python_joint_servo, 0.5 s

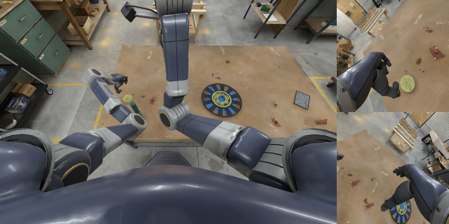R joints -45 65 15 92 -38 -116 5, 503 9 1208, 0 0 -100, 100 0 0, 96, tips 15 -12 123, 21 106 124, 4 106 125, -13 107 122, -28 104 102. L joints -13 39 55 76 2 -80 -62, 574 302 904, 2 0 -100, -94 35 -2, 33, tips 15 -14 109, 15 -80 110, 6 -43 74, -10 -40 66, -21 -39 60. Torso joints 667. Base. Head 0 64. Camera 96 4 1507, 44 0 -90, 0 -100 0
right.servo_j([-0.778, 1.130, 0.259, 1.604, -0.655, -2.023, 0.094])
right.gripper.move(0.096)
right.move_thumb(0.015, -0.012, 0.123)
right.move_index(0.021, 0.106, 0.124)
right.move_middle(0.004, 0.106, 0.125)
right.move_ring(-0.013, 0.107, 0.122)
right.move_little(-0.028, 0.104, 0.102)
left.servo_j([-0.231, 0.678, 0.968, 1.327, 0.030, -1.397, -1.077])
left.gripper.move(0.033)
left.move_thumb(0.015, -0.014, 0.109)
left.move_index(0.015, -0.080, 0.110)
left.move_middle(0.006, -0.043, 0.074)
left.move_ring(-0.010, -0.040, 0.066)
left.move_little(-0.021, -0.039, 0.060)
torso.move(0.667)
base.move(0.000, 0.000, 0.000)
head.move(0.001, 1.111)

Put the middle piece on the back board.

right.servo_j([-0.777, 1.130, 0.260, 1.607, -0.654, -2.024, 0.091])
left.servo_j([-0.234, 0.677, 0.968, 1.331, 0.029, -1.396, -1.075])
left.move_middle(0.006, -0.043, 0.075)
left.move_little(-0.021, -0.039, 0.059)
base.move(0.002, 0.036, 0.000)
